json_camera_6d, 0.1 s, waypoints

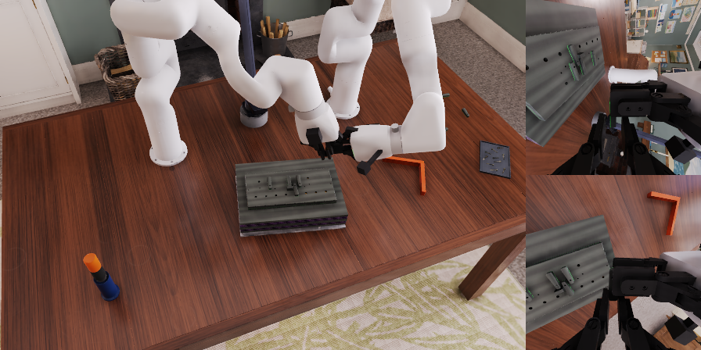R 170 -68 1195, 33 63 70, 93 -9 -36, 11. L 205 -83 1223, -92 6 38, -33 -64 -69, 22. Camera 1861, 1 -64 -77
{"right": {"position": [0.170, -0.068, 1.195], "rotation": [0.167, -0.770, 0.616, 0.928, -0.089, -0.362], "gripper": 0.011}, "left": {"position": [0.205, -0.083, 1.223], "rotation": [-0.204, 0.766, -0.609, -0.332, -0.639, -0.694], "gripper": 0.022}}

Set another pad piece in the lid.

{"right": {"position": [0.169, -0.069, 1.195], "rotation": [0.167, -0.759, 0.629, 0.927, -0.097, -0.362], "gripper": 0.000}, "left": {"position": [0.224, -0.089, 1.216], "rotation": [-0.202, 0.770, -0.605, -0.342, -0.634, -0.694], "gripper": 0.022}}
